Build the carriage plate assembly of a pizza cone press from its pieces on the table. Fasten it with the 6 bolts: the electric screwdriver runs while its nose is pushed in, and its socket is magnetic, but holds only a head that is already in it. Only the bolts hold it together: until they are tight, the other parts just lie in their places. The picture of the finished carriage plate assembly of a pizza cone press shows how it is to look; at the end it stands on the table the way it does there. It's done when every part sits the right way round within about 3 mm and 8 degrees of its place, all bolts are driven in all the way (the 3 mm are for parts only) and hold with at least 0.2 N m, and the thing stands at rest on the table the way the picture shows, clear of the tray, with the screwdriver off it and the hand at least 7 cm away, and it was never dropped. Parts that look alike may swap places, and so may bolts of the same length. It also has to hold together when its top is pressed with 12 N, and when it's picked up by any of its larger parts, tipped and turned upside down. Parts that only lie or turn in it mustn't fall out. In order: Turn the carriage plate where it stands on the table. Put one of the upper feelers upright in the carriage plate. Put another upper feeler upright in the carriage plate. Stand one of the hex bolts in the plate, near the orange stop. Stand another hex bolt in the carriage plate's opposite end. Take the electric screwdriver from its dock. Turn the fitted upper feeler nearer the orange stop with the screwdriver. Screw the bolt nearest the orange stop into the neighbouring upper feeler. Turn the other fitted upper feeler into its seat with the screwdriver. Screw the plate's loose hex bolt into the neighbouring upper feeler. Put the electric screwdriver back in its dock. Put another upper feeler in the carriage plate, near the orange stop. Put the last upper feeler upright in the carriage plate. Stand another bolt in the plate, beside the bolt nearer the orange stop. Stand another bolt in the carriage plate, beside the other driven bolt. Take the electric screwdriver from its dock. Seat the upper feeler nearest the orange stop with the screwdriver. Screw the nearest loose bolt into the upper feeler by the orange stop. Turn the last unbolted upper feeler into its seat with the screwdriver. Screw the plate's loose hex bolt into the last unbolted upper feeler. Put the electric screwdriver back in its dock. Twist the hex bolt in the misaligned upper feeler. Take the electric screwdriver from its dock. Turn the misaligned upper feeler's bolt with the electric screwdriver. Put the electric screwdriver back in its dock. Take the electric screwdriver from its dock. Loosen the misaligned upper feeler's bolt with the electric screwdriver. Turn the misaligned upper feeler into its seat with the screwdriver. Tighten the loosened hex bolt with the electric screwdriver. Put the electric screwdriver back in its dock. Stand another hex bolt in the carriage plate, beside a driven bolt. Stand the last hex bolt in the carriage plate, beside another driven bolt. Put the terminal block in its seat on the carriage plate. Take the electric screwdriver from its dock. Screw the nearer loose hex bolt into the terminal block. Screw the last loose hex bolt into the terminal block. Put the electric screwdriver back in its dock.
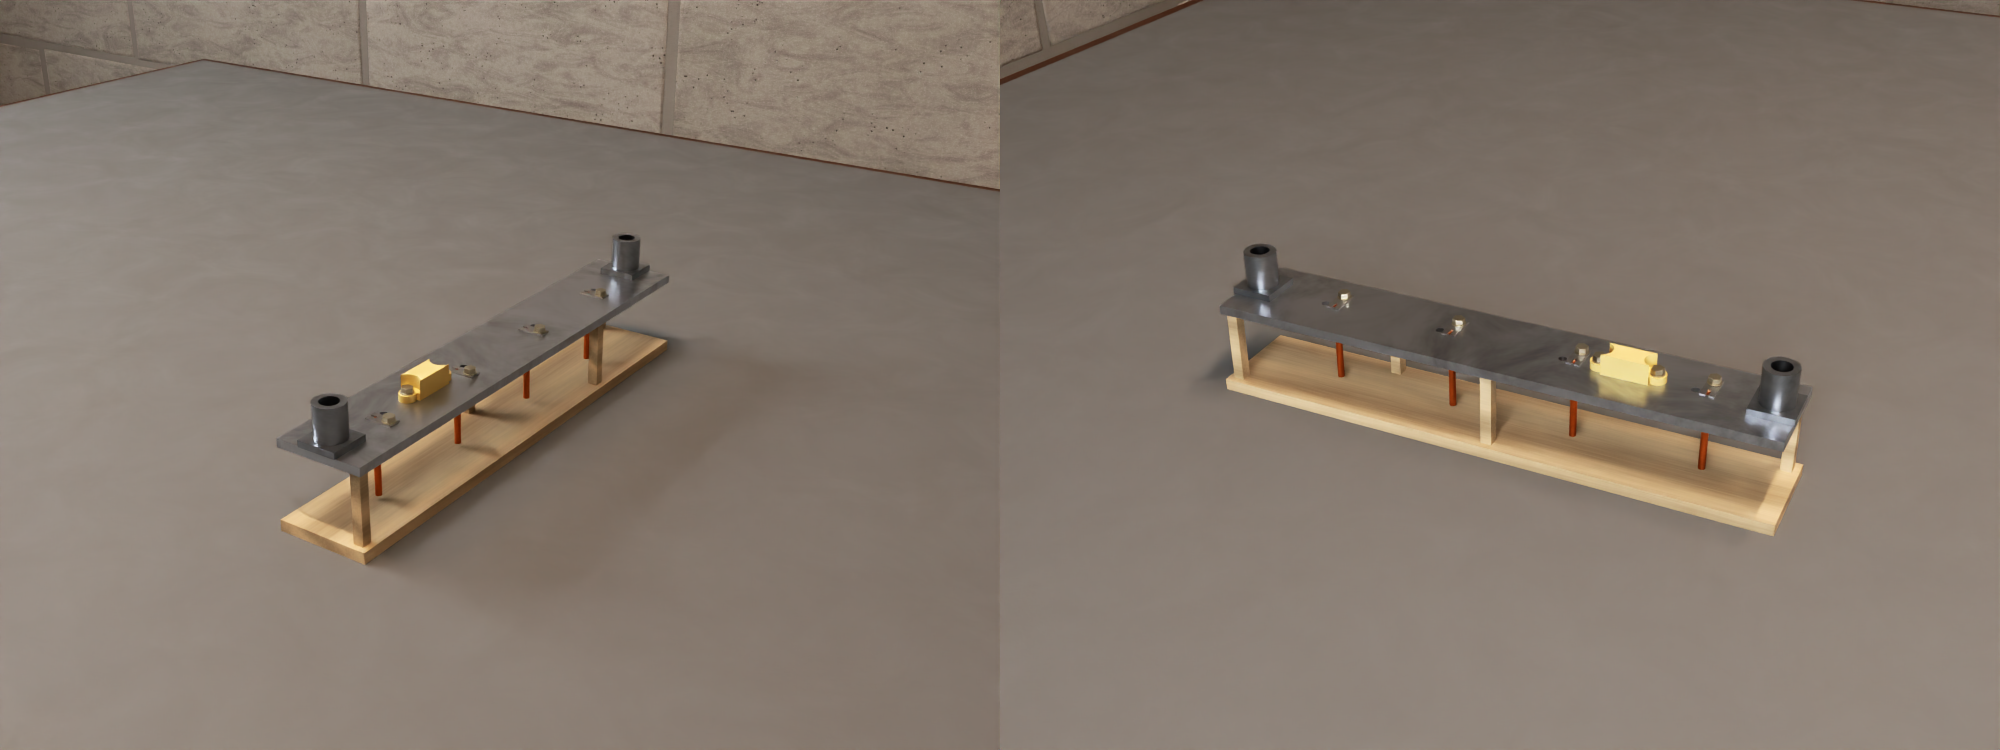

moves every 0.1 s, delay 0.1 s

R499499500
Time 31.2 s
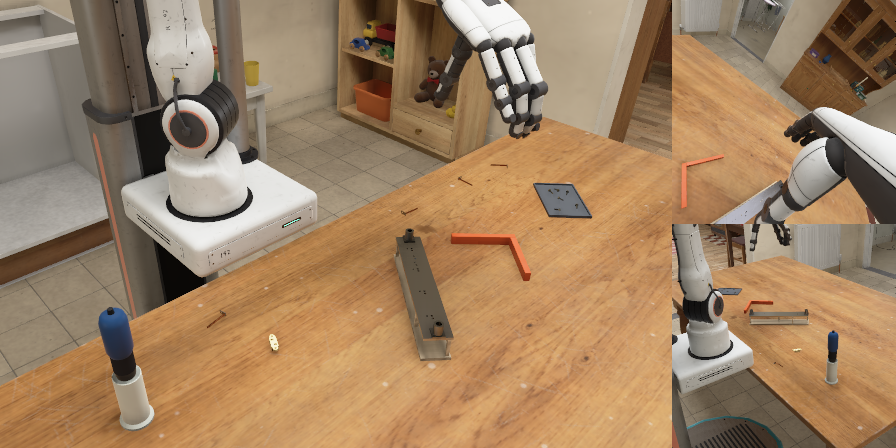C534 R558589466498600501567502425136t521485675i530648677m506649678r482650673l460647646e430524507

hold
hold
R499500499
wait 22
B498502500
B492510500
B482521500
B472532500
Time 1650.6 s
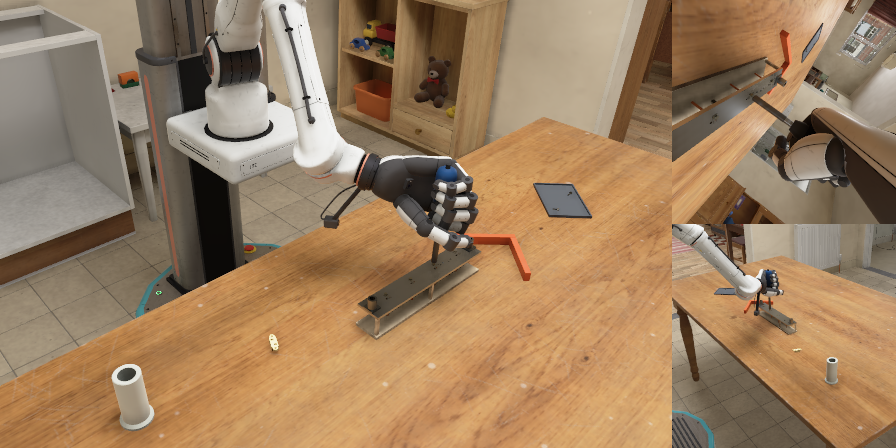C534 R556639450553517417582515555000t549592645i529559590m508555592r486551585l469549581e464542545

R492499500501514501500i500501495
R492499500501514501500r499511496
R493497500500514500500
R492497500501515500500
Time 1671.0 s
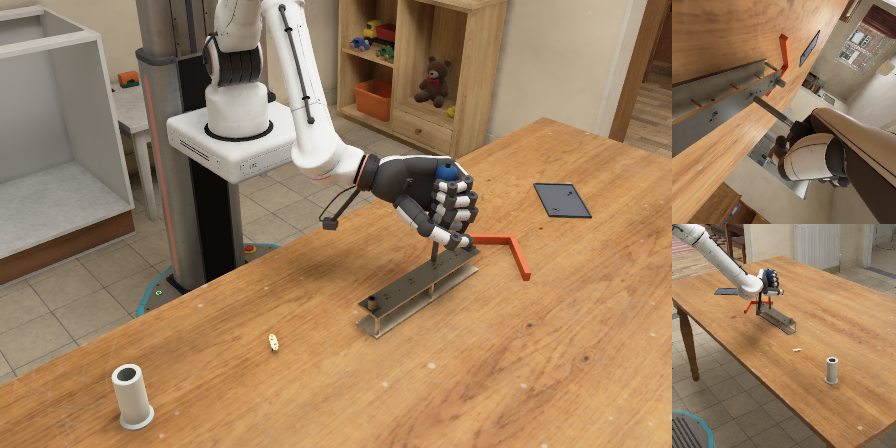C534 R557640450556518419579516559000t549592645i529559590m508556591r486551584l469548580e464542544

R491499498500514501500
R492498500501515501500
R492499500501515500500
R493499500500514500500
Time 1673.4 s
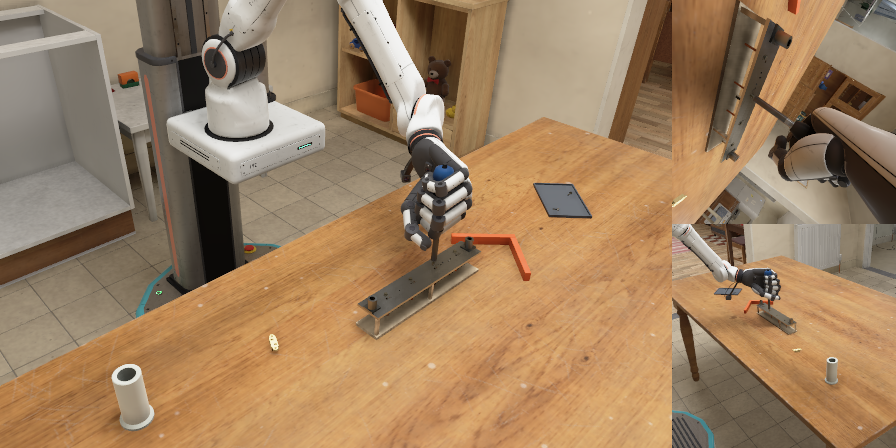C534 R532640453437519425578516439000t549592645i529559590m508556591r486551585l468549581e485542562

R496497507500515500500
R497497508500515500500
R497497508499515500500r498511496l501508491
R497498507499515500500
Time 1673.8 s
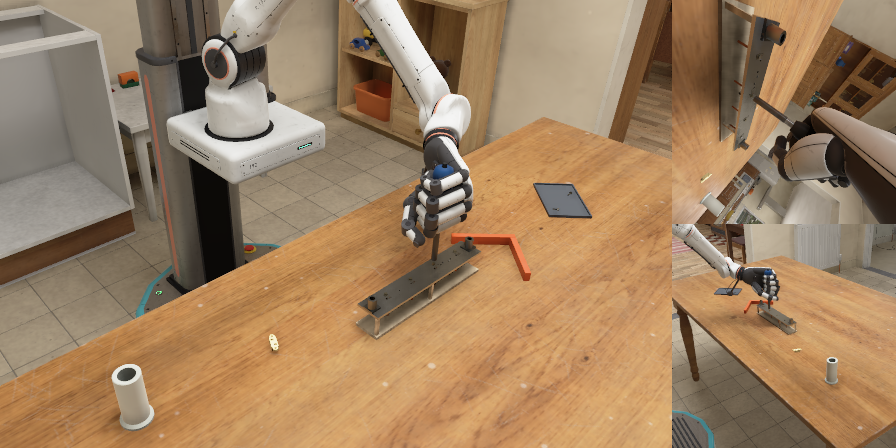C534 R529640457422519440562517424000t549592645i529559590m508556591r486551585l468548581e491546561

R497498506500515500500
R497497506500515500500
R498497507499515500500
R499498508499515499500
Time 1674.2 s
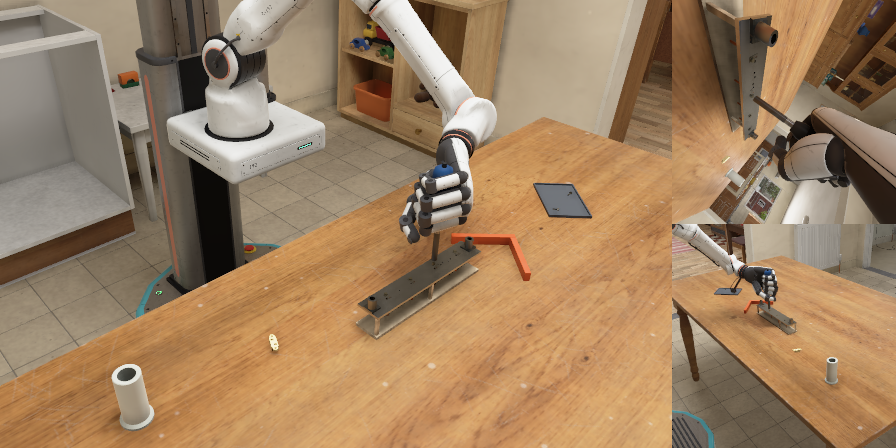C534 R526640461411519459544517412000t549592645i529559590m508556591r486551585l469548581e497552559

R500499508500515500500
R500499508500515500500
R500499507500514500500
R500497506500514500500
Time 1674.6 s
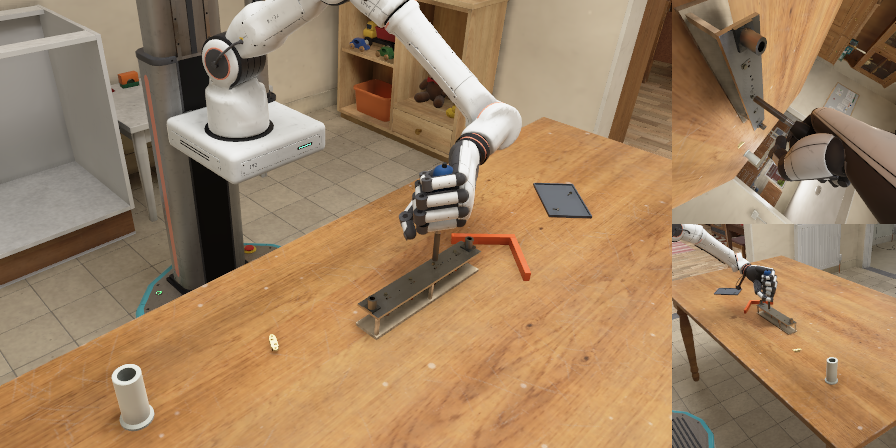C534 R526640465404519480524517404000t549592645i529559590m508556591r486551585l469548581e502560556

R499497504499511500500
R499498503499508500500
Rm499510495
hold
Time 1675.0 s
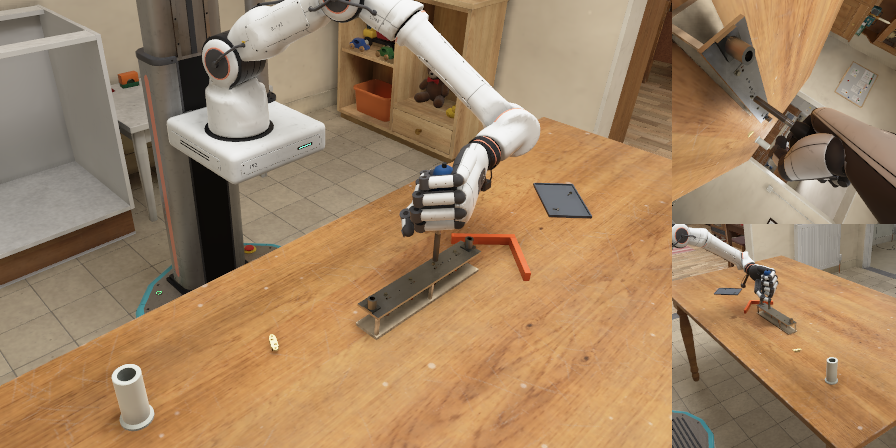C534 R525640469402519495508517402000t549592645i529559590m508556591r486551585l469548581e506567553

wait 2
Rr499511496
hold
Rm499511496
hold
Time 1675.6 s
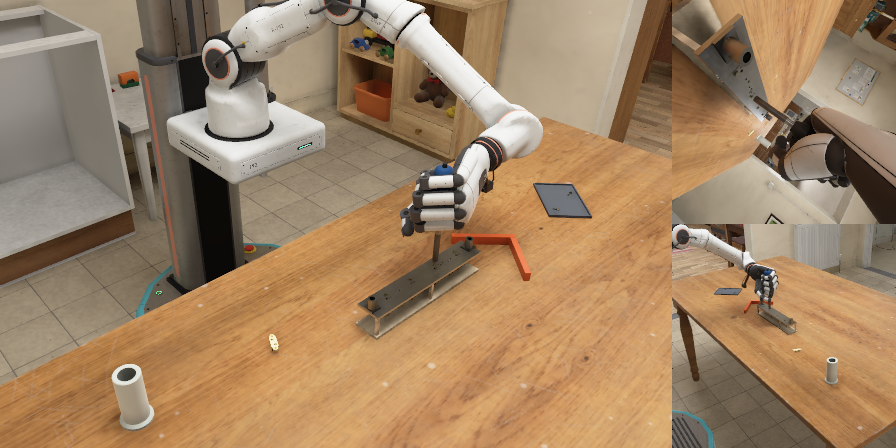C534 R525640469402518496507516402000t549592645i529559590m508556591r486551585l469548580e506568553

hold
hold
hold
hold
Rl500508492
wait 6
R499499500500501499500m499511497
R499500500500502500500
Ri501500495
hold
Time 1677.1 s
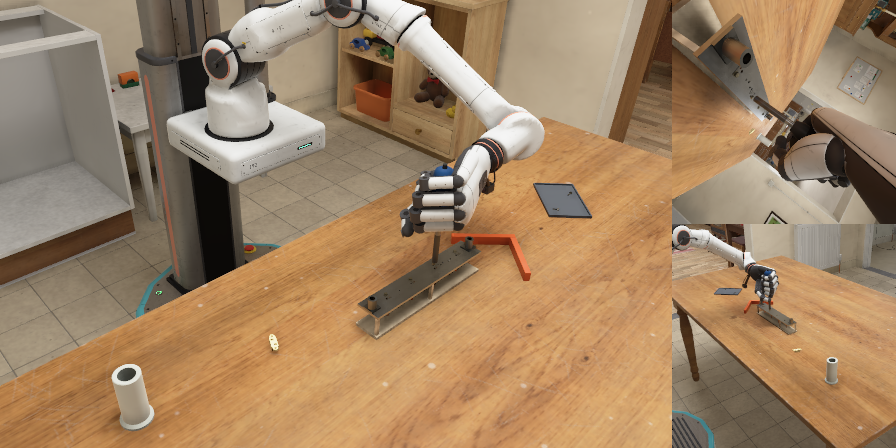C534 R525640469402517498505517402000t549592645i529559590m508556591r486551585l468548580e507569553

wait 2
Ri499501495
R498500501
R497500501500499499500
hold
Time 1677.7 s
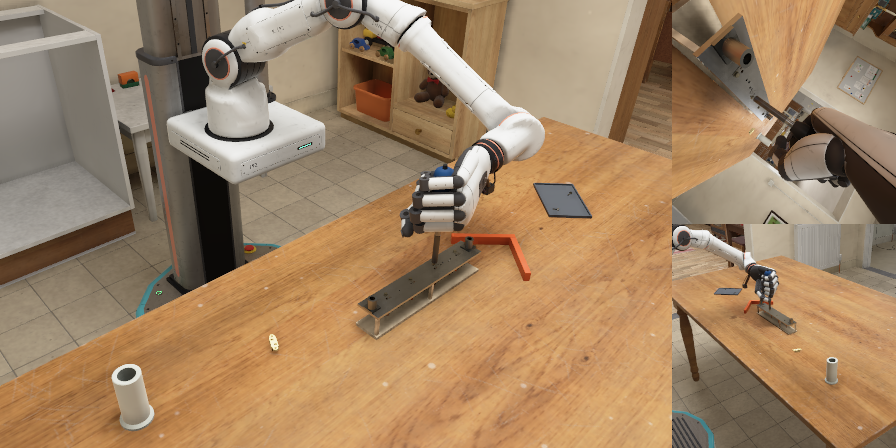C534 R525640469401517498505517402000t549592645i529559590m508556591r486551585l469548580e507569552

R499499500
hold
R499500500m499510496
hold
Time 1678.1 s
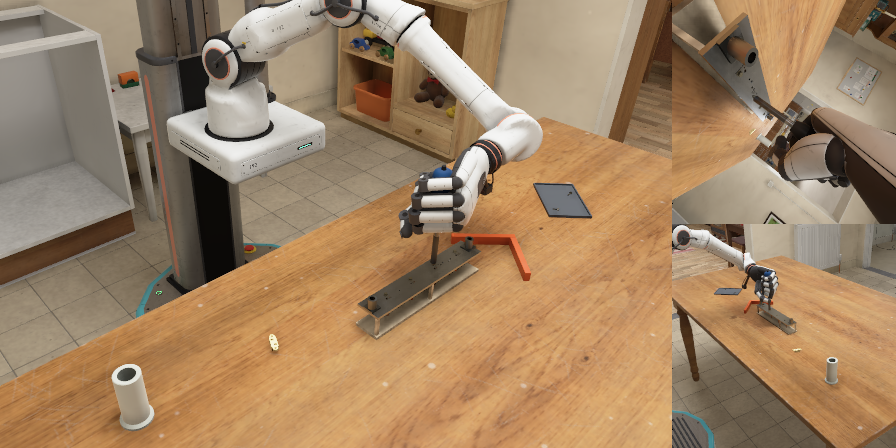C534 R525641469402517497506517402000t549592645i529559590m508556591r486551585l469548580e507569553

hold
R499500501
Rl501508492
R499500501
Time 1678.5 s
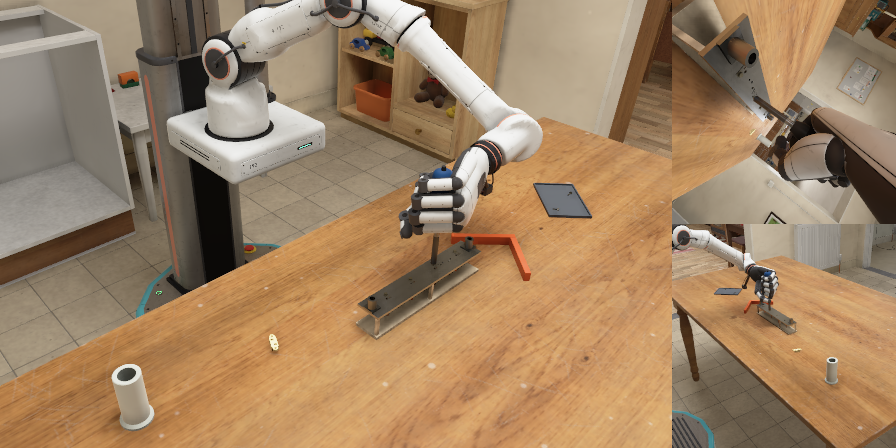C534 R525641469402517497506517402000t549592645i529559590m508556591r486551585l469548580e507569553

R498499500
R498500500
hold
hold
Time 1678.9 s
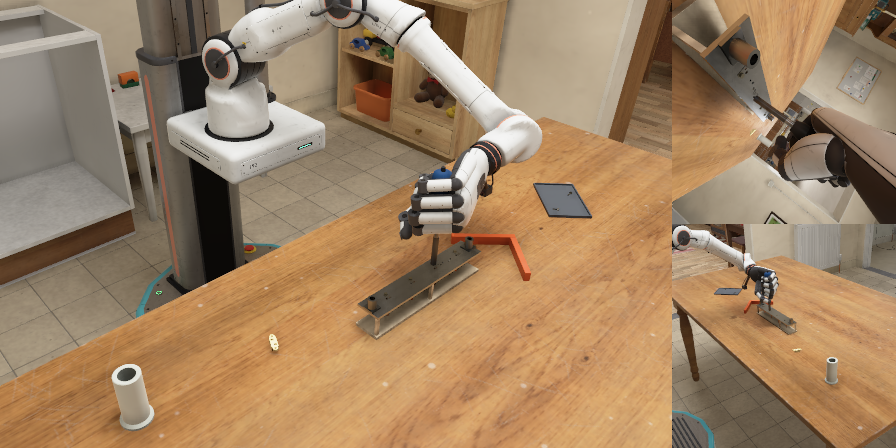C534 R525642469402517497506516402000t549592645i529559590m508556591r486551585l469548581e507569553

R499500500
Rl500508492
hold
R499499500500498500500
R499499498500495500500
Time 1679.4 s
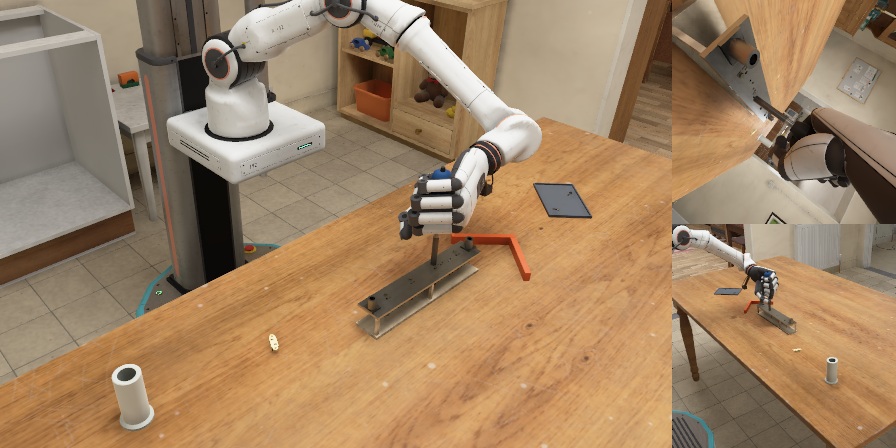C534 R525642469402518497506516402000t549592645i529559590m508556591r486551585l469548580e507569553

R499499497500494500500
R499499497500493500500
R499499497500493500500
R499499497500493500500m498510496
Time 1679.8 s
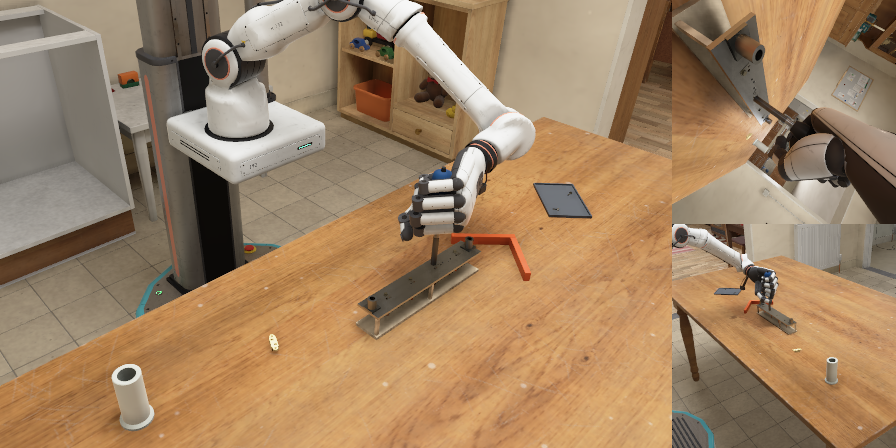C534 R525642467402517489514516402000t549592645i529560590m508556591r486551585l469548581e505565554

R499499496500492500500
R499499496500492499500i499500495
R499499498500495499500
hold
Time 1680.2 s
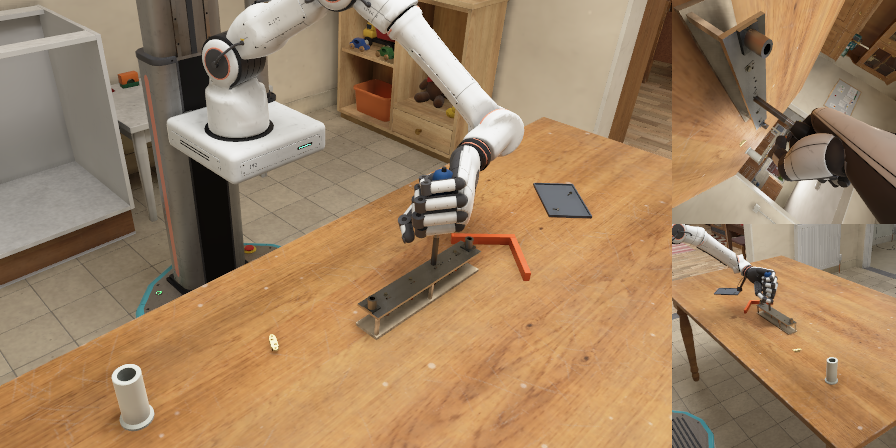C534 R525642465404517480523516404000t549592645i529559590m507556591r486551585l468548581e503561556

R499499500500499500500
hold
Ri500500495
hold
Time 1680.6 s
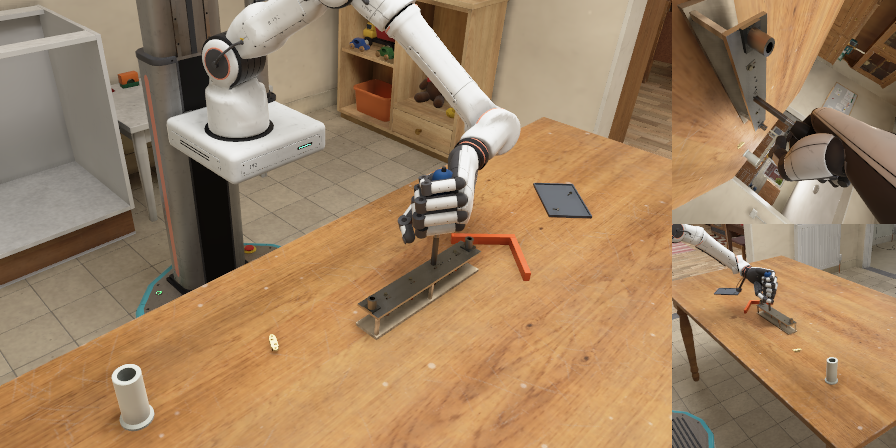C534 R525642464404517477526516405000t549592645i529559590m507556591r486551585l468548581e502561556

Rm499511496
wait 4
Ri500500495
hold
hold
hold
R499499499500497499500
R499499495500491499500
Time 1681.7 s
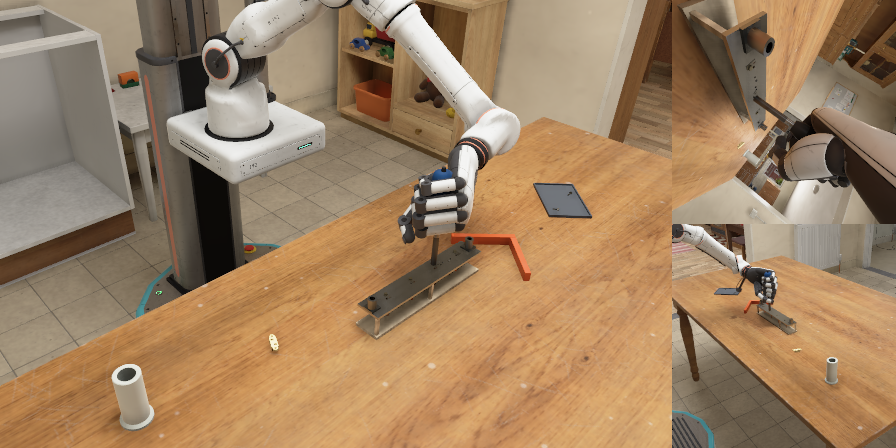C534 R525642464404517476527516405000t549592645i529559590m507556591r486551585l468548581e502560556

R500499491501486499500
R501499491501483499500m500511496l501508491
R501498491500483499500
R502499492499483499500
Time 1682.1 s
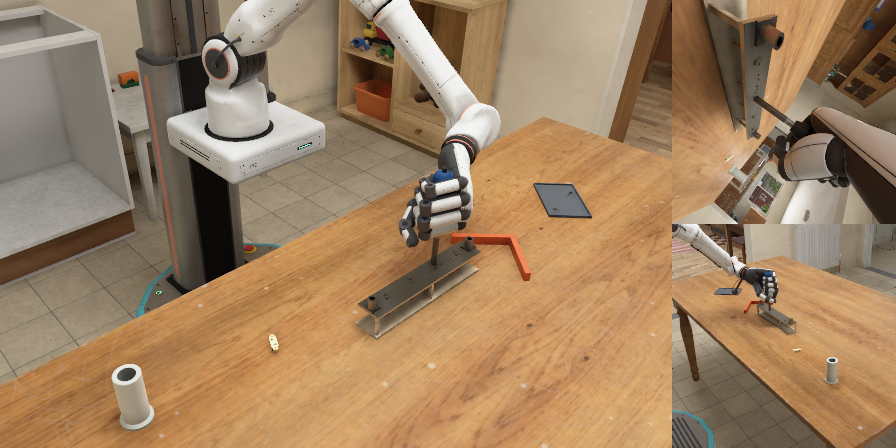C534 R527642460412518457546517413000t549592645i529559590m508556591r486551585l469548580e498554558

R503499491500483499500
R503499491500483499500
R503499492500483498500m499510496
R503499493500483498500i500501496
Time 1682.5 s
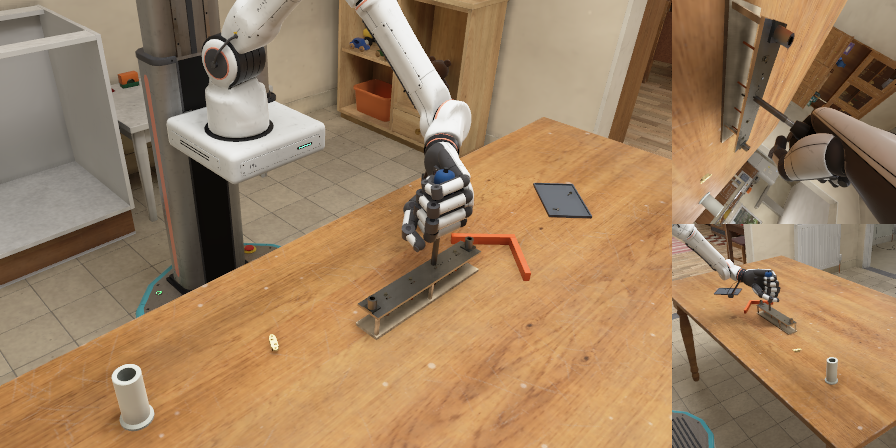C534 R530642455425517436567517427000t549592645i529559590m508556591r486551585l469548580e492548560

R504499493500483499500
R505499493500483499500m498510496l500508492
R506499493500483499500
R506499494500484499500
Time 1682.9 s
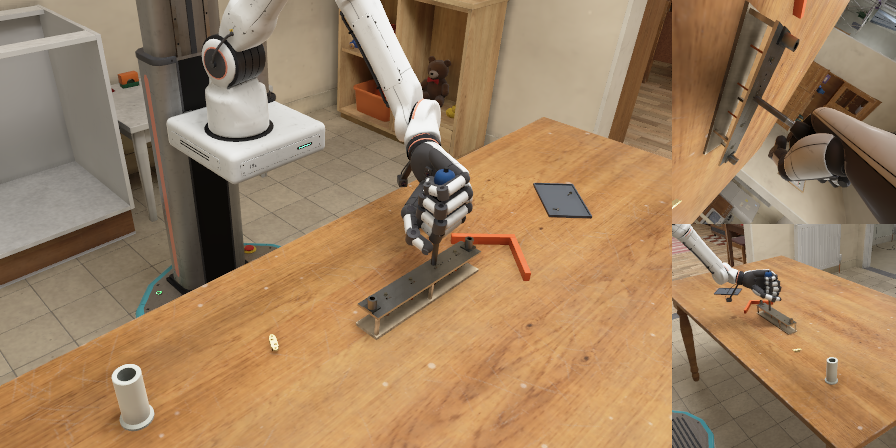C534 R533642452444517419583517446000t549592645i529559590m508556591r486551585l469548580e485542561

R506498495500483499500
R507498495500483499500
R507499495501483498500
R507499495501483499500
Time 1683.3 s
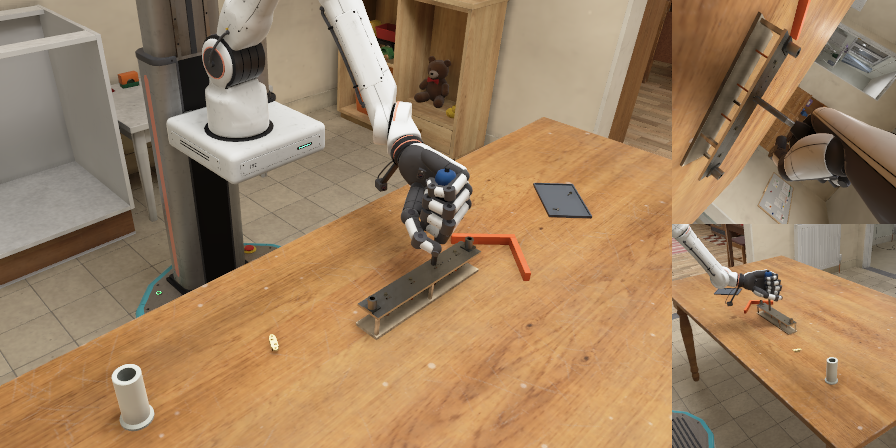C534 R538642449466517407593517469000t549592645i529560590m508556591r486551585l468548580e479539560

R507498496501483499500
R508498497501483499500
R508498498500483499500
R508499498500483499500
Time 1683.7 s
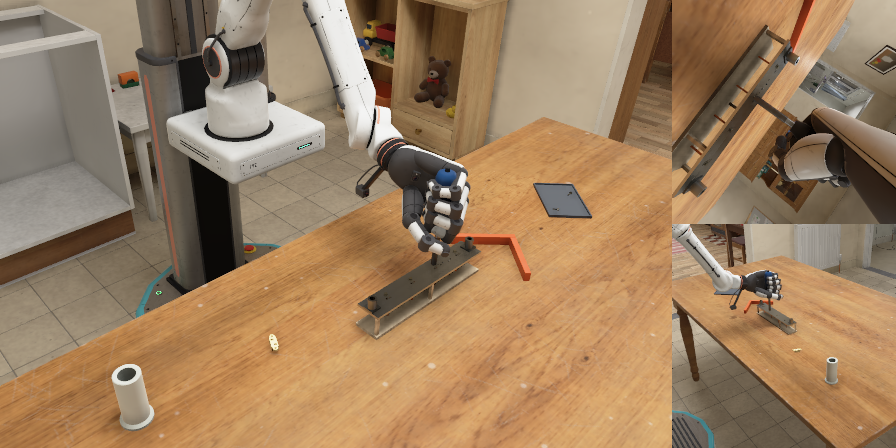C534 R543642448490517402598517493000t549592645i529560590m508556591r486551585l468548580e473538558

R507499498501486499500
R503499499501492499500i500500495
hold
R500499500
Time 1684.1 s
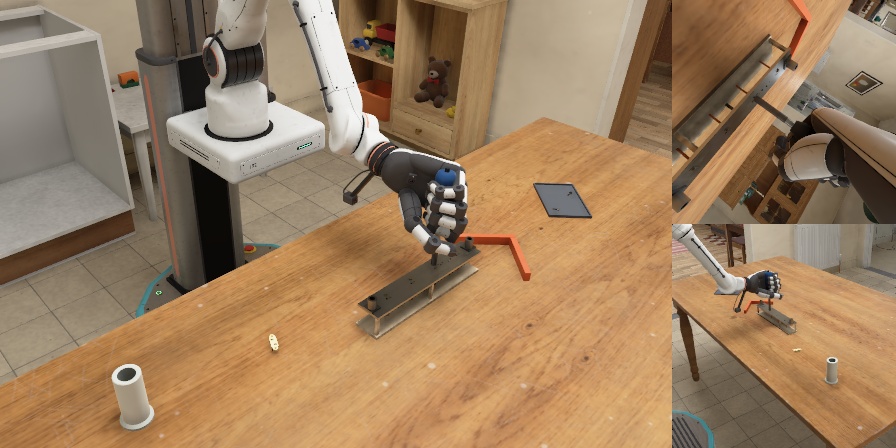C534 R546642447506517402598516509000t549592645i529560590m508556591r486551585l468548580e470538555

hold
R500499501501499500500
R504498501500493500500m499511497
R508498500500486500500
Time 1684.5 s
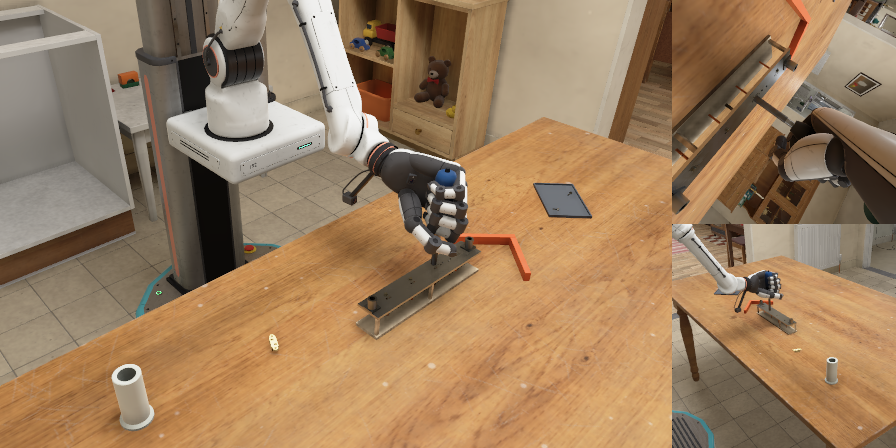C534 R547642447508518402598516511000t549592645i529559590m508556591r486551585l468548580e470538555

R509499500501483500500l501508492
R509499501501482499500
R509498502501482499500
R509499502501482499500
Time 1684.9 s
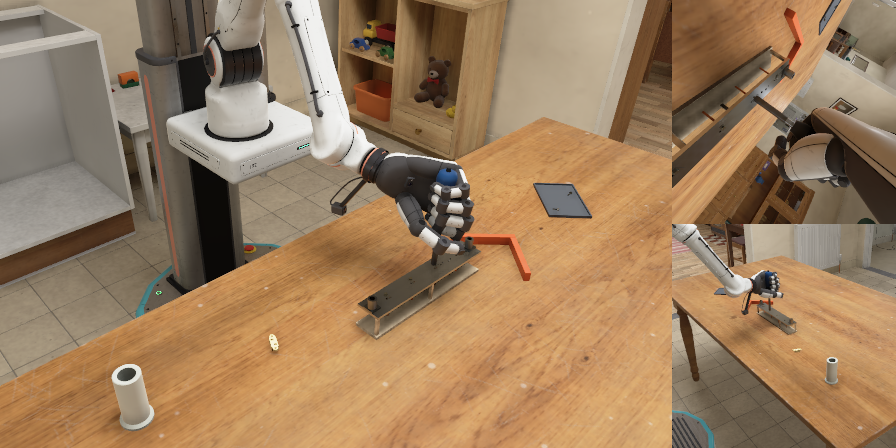C534 R552642448532517407592517535000t549592645i529559590m508556591r486551585l469548581e467539550

R509499503500482499500r498511497
R509499504501482500500
R509499504501482500500
R508499505500482500500m499510496
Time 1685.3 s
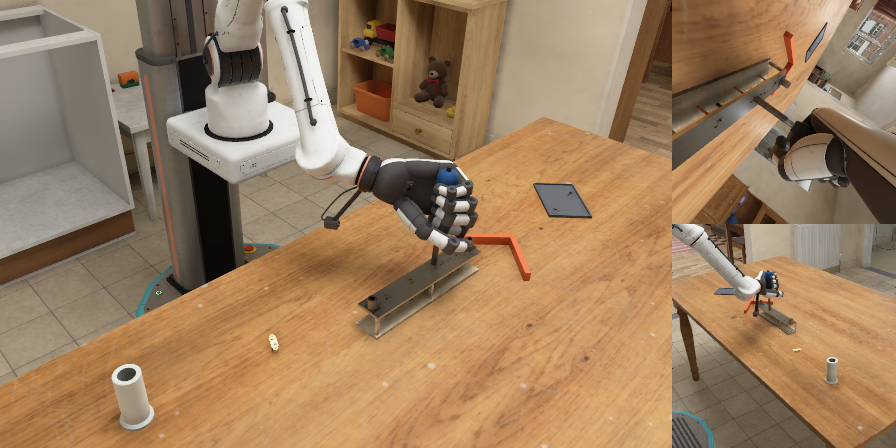C534 R558642451556517419580517558000t549592645i529559590m508556591r486551585l468549581e465542544

R507499506500483499500
R508499506501483499500
R507499506501482500500r499511496
R507499507500482500500
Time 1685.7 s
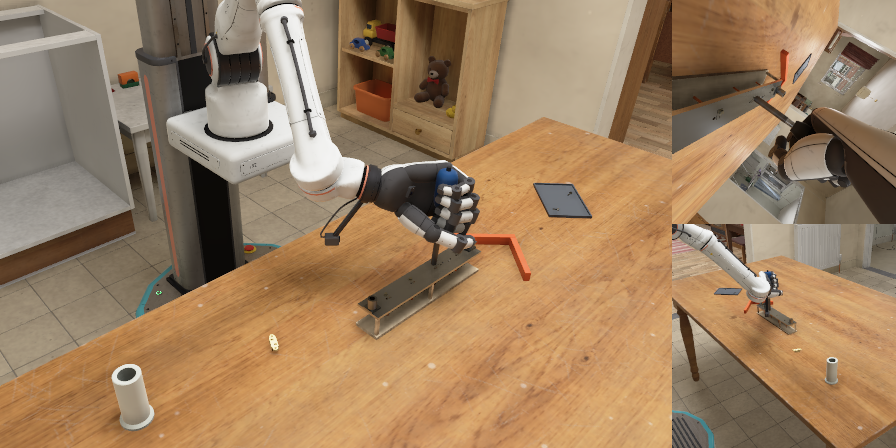C534 R562642454575517436562517577000t549592645i529559590m508556591r486551585l468548581e464548537

R506499508500483500500
R506499508500483500500l500508491
R505499509500482499500
R504499509500482500500i499500496
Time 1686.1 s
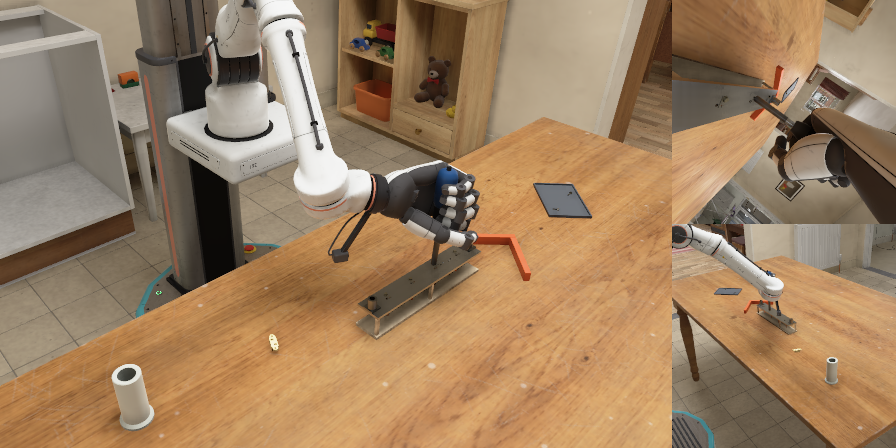C534 R565642459589517458539517591000t549592645i529559590m508556591r486551585l468548581e466555530

R504499509500483500500
R504499510500483500500
R503498510500482500500
R503499510500482500500
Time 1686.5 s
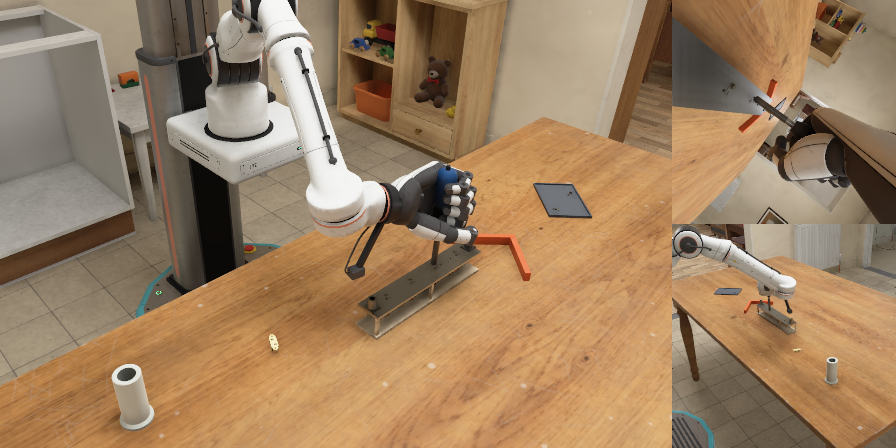C534 R567642464597517484513517598000t549592645i529559590m508556591r486551585l468548581e468565523

R502499510500483500500i500500495
R501499510500484500500l501508491
R501499507500489500500
hold
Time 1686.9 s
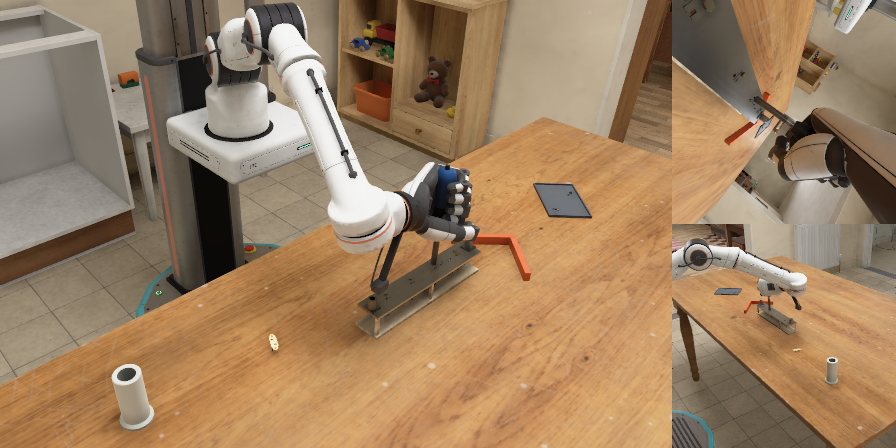C534 R567642469598517506491517598000t549592645i529559590m508556591r486551585l468548581e472577518

hold
hold
Rr499510496
hold
Ri501500495
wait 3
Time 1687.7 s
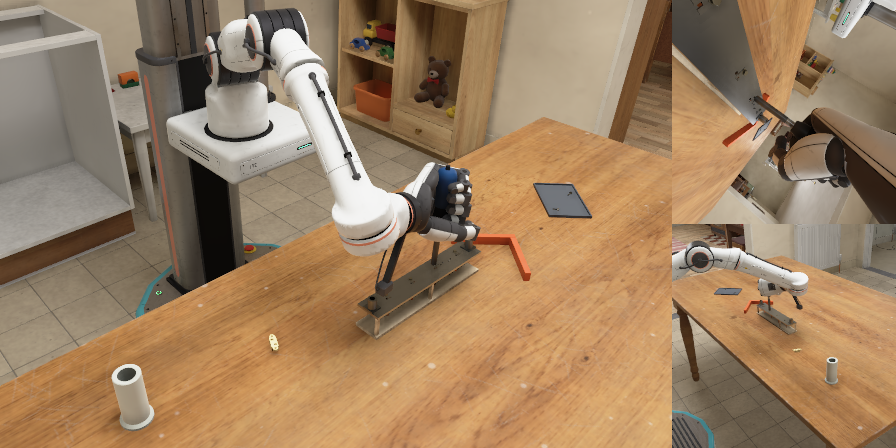C534 R567642470598517510487517598000t549592645i530560590m508556591r486551584l468548580e473580517

hold
hold
Ri499500495
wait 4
R499498500
R499497500
R499495500
R499493499500503501500
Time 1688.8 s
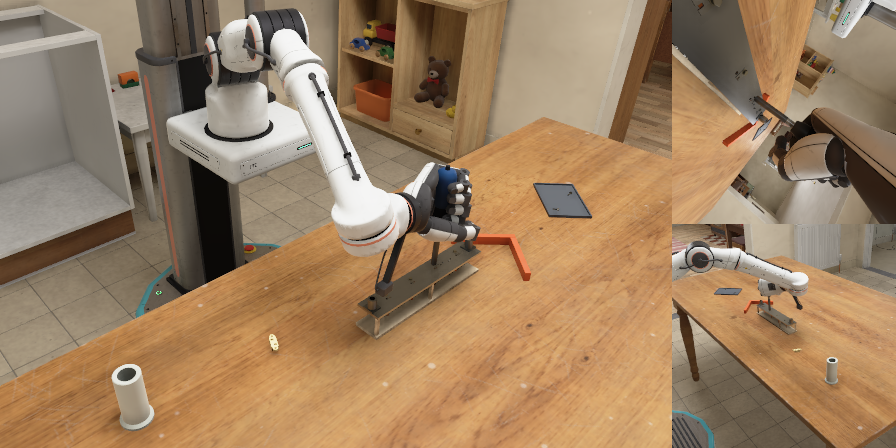C534 R567642470598517510487517598000t549592645i529560590m508556591r486551584l468548580e473580517

R499493496500508501500
R498496494500512501500
R497498493500514501500l501508492
R496498493500515501500
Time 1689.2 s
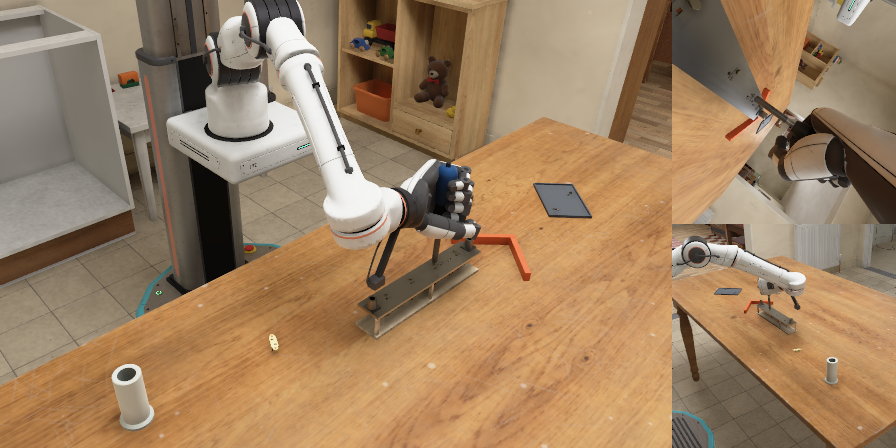C534 R567640467599516499498517599000t549592645i529560590m508556591r486551584l468548580e471573519

R495498493500515501500i500500496
R495497493500514501500
R495497493500514502500
R496497494500515502500m500510496l500508492
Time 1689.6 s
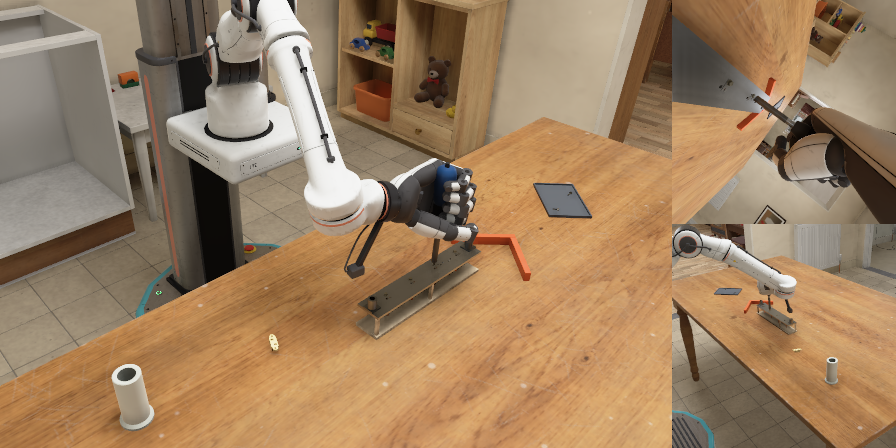C534 R566640463596516478520517597000t549592645i529560590m508556591r486551585l468548580e468563524

R496498495500514501500
R495499495500514501500
R494499495501514501500i501499495
R494498496501514501500
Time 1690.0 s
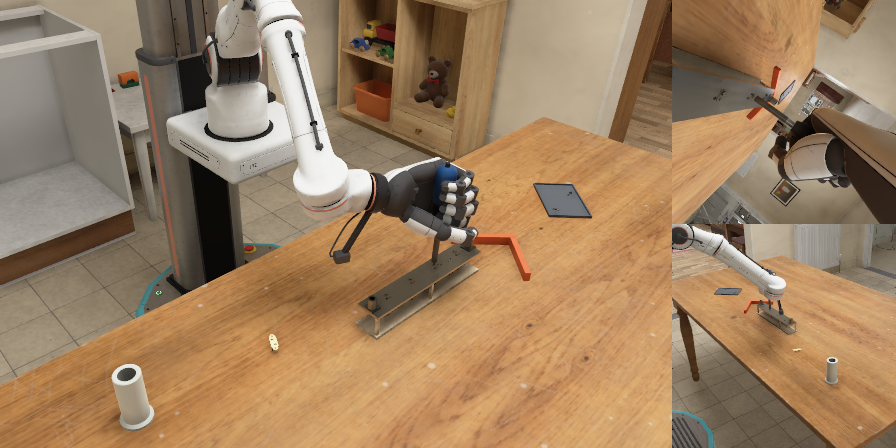C534 R564640458589516457541517590000t549592645i529560590m508556591r486551584l468548580e465555530

R494498496500514501500m499510497
R493498496500515501500l501508492
R493498496501514501500i499499496r498511497
R493498496501514501500m498510497
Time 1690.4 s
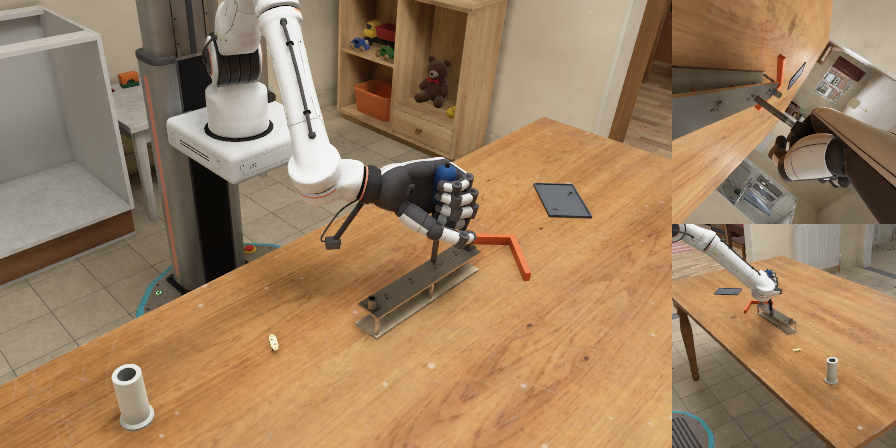C534 R562640455577516439559517579000t549592645i530559590m508556591r486551584l468548580e464549536

R493498496501514501500
R493498497501514501500
R493498498500515501500
R492498498500515501500i500500495
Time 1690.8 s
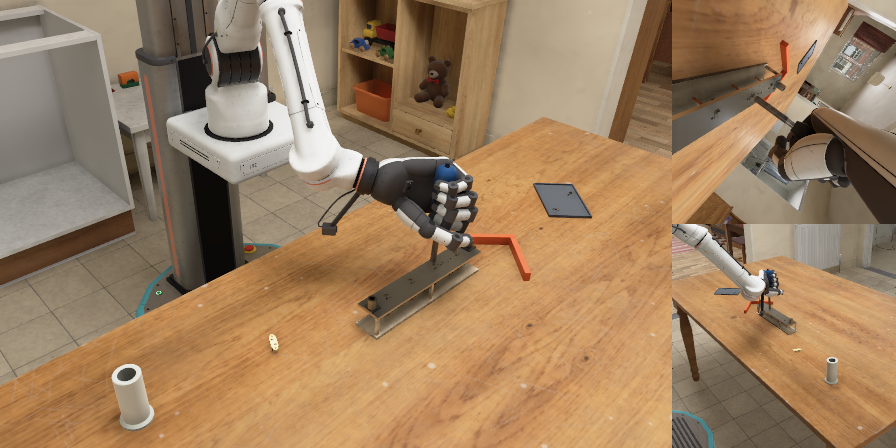C534 R558640451563517424574517565000t549592645i529559590m508556591r486551585l468548581e464544542

R492499499501514501500
R492499498501514500500r499511496
R493498499500515500500
R492499499500515500500
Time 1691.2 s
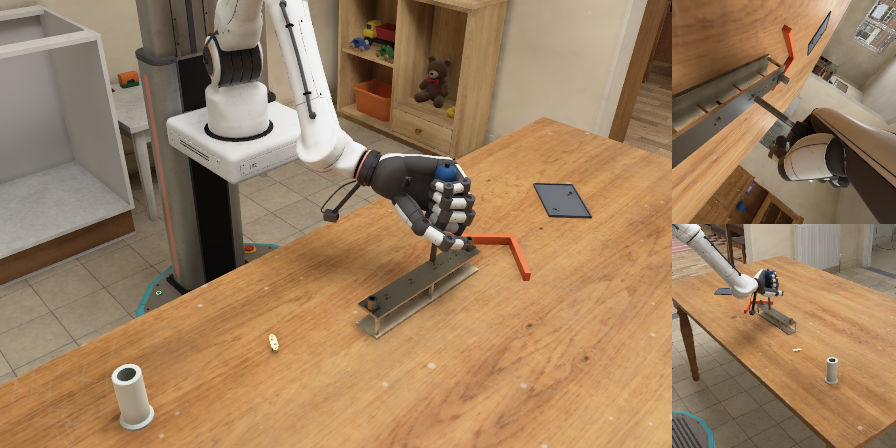C534 R554640449544517412587517547000t549592645i529559590m508556591r486551585l468548581e465540547

R492499501501514500500
R491499501501514500500l500508492
R492498502500515500500
R492497502500515500500
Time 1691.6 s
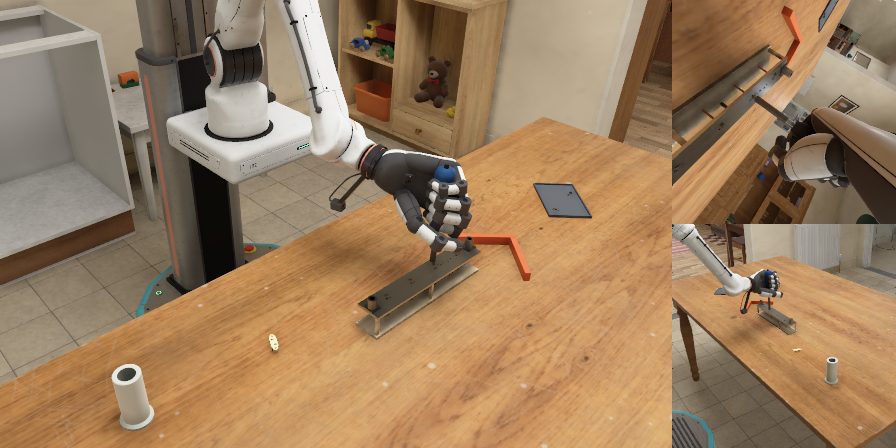C534 R550640448527517405594517530000t549592645i529559590m508556591r486551585l468548581e467538552

R492497502501514500500
R493498501501514500500l501508492
R493498501500515500500
R493497502500515500500
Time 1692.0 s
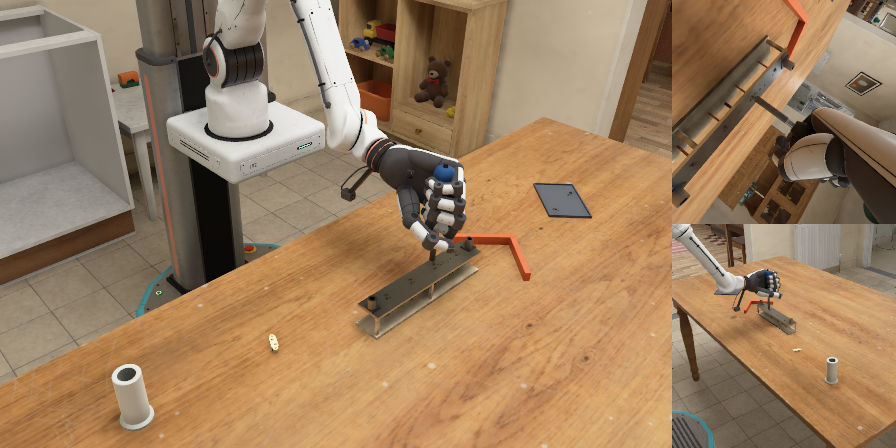C534 R545640448503518402598517506000t549592645i529559590m508556591r486551585l468548581e469537557

R493497503500515500500m499510496
R493497503500515500500
R493498503500515500500
R493498503500515500500
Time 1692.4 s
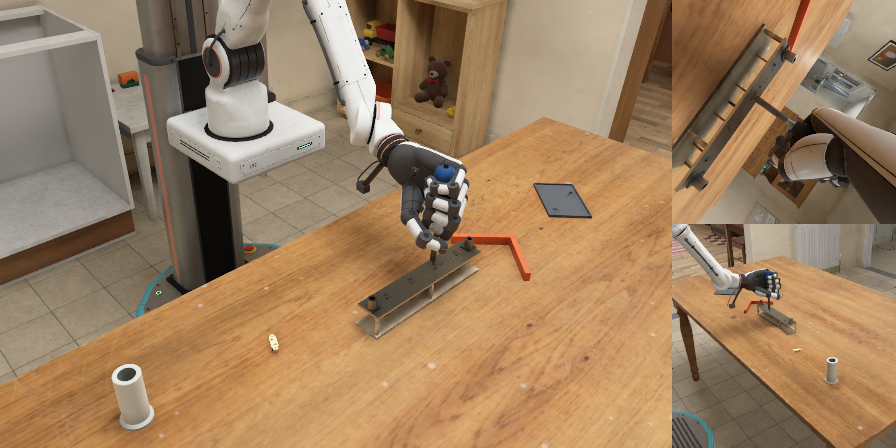C534 R541640448482518403597517485000t549592645i529559590m508556591r486551585l468548581e473537560

R493498504501515500500
R493498504500515500500
R493497504500515500500
R493498505500515500500
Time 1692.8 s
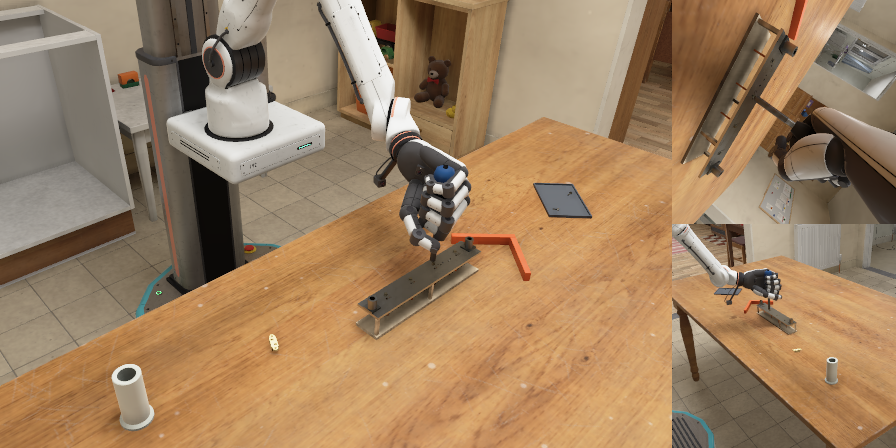C534 R536640450461518410592517464000t549592645i529560590m508556591r486551585l468548581e478538561

R495497506500515499500
R496497506500515499500
R495497506500515500500
R495497506500515500500
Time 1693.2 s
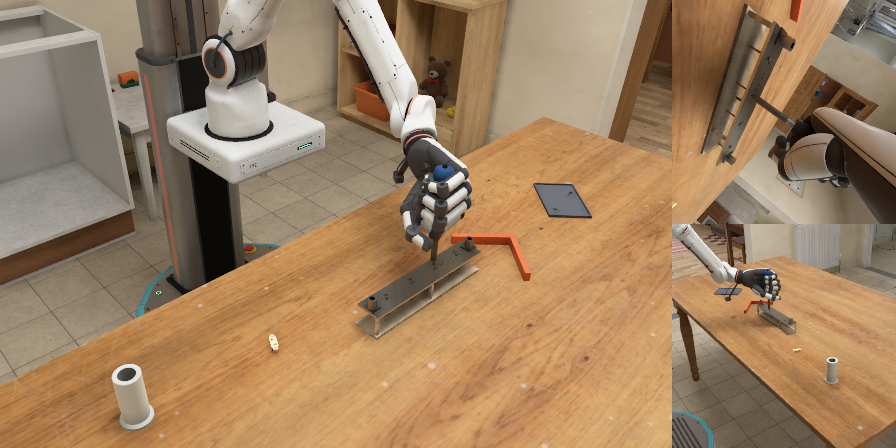C534 R533640452445518419583517447000t549592645i529560590m508556591r486551585l468548581e483541562

R496497506499515500500
R496497506499515500500
R496498506500515500500m500510496
R496497506500515499500
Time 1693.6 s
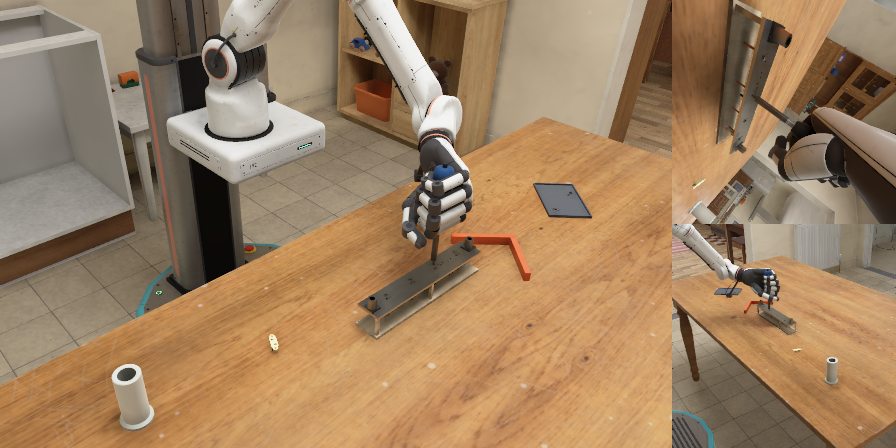C534 R529640456426518435567517428000t549592645i529560590m508556591r486551585l468548581e490545561

R497497507500515500500r499510495
R497497507500515500500
R497497507499515500500
R497497507499515500500
